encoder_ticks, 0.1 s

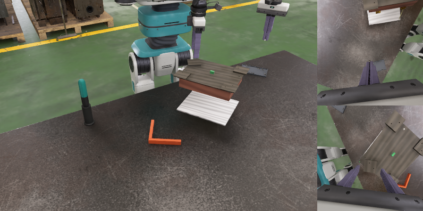R joints 99 12 -94 99 -81 87 17, 390 13 248, 0 0 -100, 94 -35 0, 80. L joints 66 73 -53 110 -92 106 -15, 399 390 263, 0 1 -100, -76 -65 -1, 2. Torso joints 409. Base. Camera 1434 -548 802, -76 28 -59, 34 94 0
3180,2181,978,3175,1124,3034,2244,80,2801,2881,1446,3300,1001,3253,1872,2,409,0,0,2048

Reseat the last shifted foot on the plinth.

3177,2181,976,3175,1121,3033,2239,72,2801,2881,1446,3300,1001,3253,1872,0,409,0,0,2048
